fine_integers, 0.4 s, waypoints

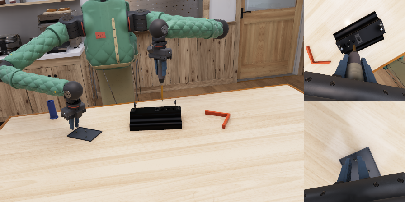R 734 -190 42, -18 -19 -96, -73 69 0, 17. L 720 269 266, 0 -2 -100, -77 -64 1, 31. Base. Camera 1909 113 635, -92 8 -39, 12 99 -8
73379,-18996,4152,11476,-26555,1565,1675,71958,26868,26596,28332,-13232,86,3091,0,0,0

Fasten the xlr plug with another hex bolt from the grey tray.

73406,-18988,4162,11502,-26646,1530,1675,71936,27541,24515,28380,-13249,37,2090,-6,-55,3
